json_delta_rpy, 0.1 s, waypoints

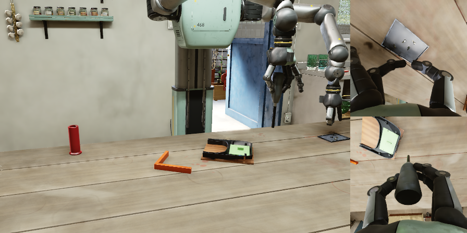R 568 84 1030, -2 0 -100, 0 100 0, 27, tips 0 -23 144, 23 18 146, 0 22 146, -23 78 145. L 431 473 822, 7 1 -100, 61 -79 4, 9, tips 0 15 129, 23 -103 129, 0 -12 130, -23 -103 129. Base. Camera 1482 -562 1211, -93 27 -26, 28 96 0

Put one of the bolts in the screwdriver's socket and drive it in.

{"right": {"position": {"x": 0.6, "y": -0.6, "z": 1.9}, "rotation": {"roll": 0.2, "pitch": 0.0, "yaw": 0.1}, "grip": 0.10, "thumb": {"thumb_x": 0.0, "thumb_y": 27.3, "thumb_z": -11.4}, "index": {"index_x": 0.0, "index_y": -23.6, "index_z": -10.8}, "middle": {"middle_x": 0.0, "middle_y": -24.4, "middle_z": -9.9}, "ring": {"ring_x": 0.0, "ring_y": -0.2, "ring_z": 0.1}}, "left": {"position": {"x": 1.2, "y": 2.0, "z": -1.6}, "rotation": {"roll": 0.5, "pitch": -0.9, "yaw": -5.9}, "thumb": {"thumb_x": 0.0, "thumb_y": -0.1, "thumb_z": 0.0}, "index": {"index_x": 0.0, "index_y": 0.0, "index_z": -0.1}, "middle": {"middle_x": 0.0, "middle_y": -0.3, "middle_z": 0.2}, "ring": {"ring_x": 0.0, "ring_y": -0.5, "ring_z": 0.3}}, "base": {"forward": 0.0, "left": 0.1, "turn_left": 0.0}}
